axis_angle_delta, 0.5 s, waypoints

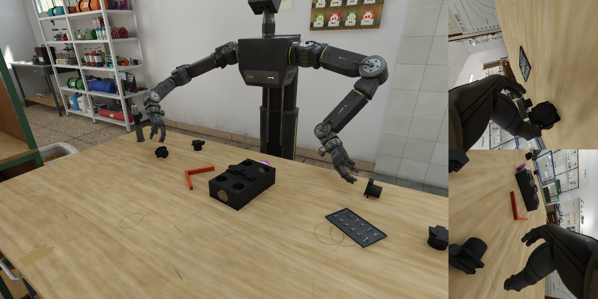R 593 -306 114, 49 -1 -87, 12 99 6, 71, tips 13 -2 105, 20 81 105, 5 81 105, -9 34 55, -18 34 49. L 403 530 67, -2 84 -54, -100 -3 1, 63, tips 13 -1 105, 20 -77 105, 5 -77 105, -8 -34 55, -18 -33 50. Base. Camera 1345 639 577, -73 -54 -42, -57 82 -5

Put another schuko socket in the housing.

right position: 0.0 0.0 0.0; gripper: 7.1; thumb: 0.0 0.0 0.0; index: 0.0 0.0 0.0; middle: 0.0 0.0 0.0; ring: 0.0 0.0 0.0; little: 0.0 0.0 0.0
left position: 0.1 4.5 -3.8; rotation: 0.75 -0.66 0.03 0.7; gripper: 6.3; thumb: 0.0 0.0 0.0; index: 0.0 0.0 0.0; middle: 0.0 0.1 0.0; ring: 0.0 0.0 0.0; little: 0.0 0.0 0.0
